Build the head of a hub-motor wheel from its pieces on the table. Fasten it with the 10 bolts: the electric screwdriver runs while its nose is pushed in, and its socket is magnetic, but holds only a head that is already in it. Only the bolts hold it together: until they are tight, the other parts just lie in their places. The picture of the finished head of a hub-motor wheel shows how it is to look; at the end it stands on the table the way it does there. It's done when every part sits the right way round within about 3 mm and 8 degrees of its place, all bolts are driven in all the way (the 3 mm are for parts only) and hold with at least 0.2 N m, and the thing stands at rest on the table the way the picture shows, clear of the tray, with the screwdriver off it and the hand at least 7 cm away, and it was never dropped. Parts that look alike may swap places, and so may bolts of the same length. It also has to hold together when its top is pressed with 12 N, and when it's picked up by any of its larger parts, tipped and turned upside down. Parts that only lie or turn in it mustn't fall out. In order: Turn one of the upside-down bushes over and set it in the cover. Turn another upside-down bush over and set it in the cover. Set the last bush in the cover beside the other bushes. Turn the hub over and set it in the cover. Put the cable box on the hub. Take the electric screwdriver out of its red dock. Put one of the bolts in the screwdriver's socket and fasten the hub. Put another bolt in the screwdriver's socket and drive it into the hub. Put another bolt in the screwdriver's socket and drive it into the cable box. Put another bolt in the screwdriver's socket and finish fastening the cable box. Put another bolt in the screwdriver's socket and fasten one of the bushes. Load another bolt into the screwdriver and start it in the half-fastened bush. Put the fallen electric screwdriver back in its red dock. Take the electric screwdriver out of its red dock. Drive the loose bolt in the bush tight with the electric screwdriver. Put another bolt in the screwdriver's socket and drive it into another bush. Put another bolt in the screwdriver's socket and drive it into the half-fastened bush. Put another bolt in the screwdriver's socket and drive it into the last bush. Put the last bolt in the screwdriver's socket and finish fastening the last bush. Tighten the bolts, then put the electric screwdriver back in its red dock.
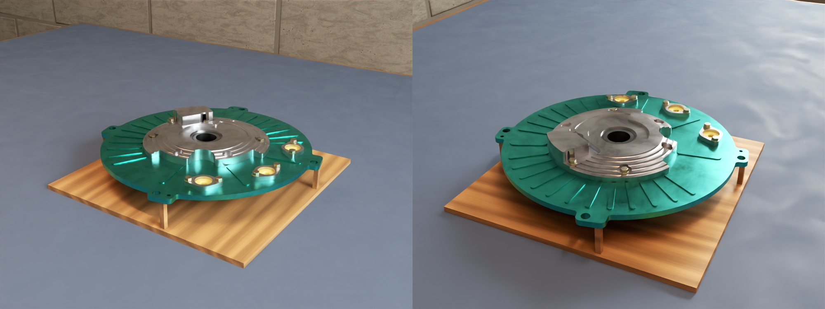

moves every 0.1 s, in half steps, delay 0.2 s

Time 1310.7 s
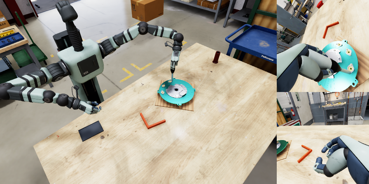C546 R428693409566555552561501421008t515525590i515554591m506536562r491534555e312653408 L548701502498600498525502597027t512481604i520441605m506441605r491464547e496645546

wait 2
Li498515495
L499502504i498514496m499515495
L498494506t501470489
L499486504
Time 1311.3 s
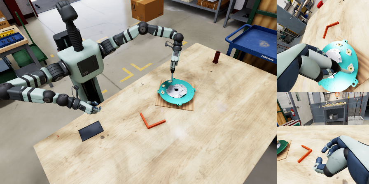C546 R428693409566555552561501421008t515525590i515554591m506536562r491534555e312653408 L548701502498600498525502597027t512481604i520441605m506441605r491464547e496645546

L499478504
L497472501t502471489m499515494
L496472501
L493482502
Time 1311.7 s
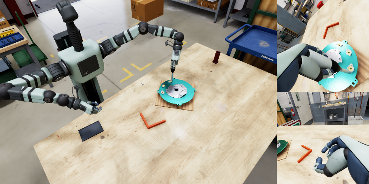C546 R429693408566555552561501421008t515525590i515554591m506536562r491534555e311653408 L548699502497600498525502597027t512481604i520441605m506441606r491464547e495645547

L496492501
hold
hold
hold
